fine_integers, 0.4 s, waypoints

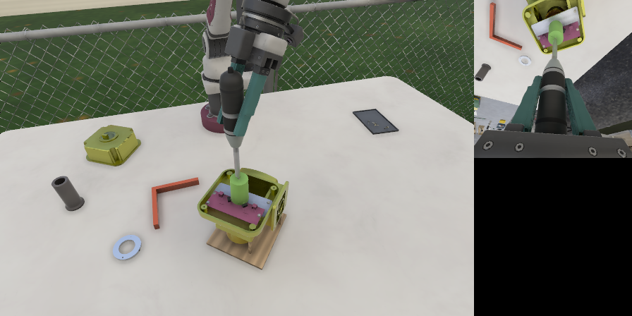R 508 -61 324, 18 -38 -91, 91 41 1, 35. Camera 866 -125 561, -74 15 -65, 22 97 -4
50824,-6059,32365,15001,23072,-3156,3543

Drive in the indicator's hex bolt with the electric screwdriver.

50812,-5930,31931,14986,23093,-3158,2549
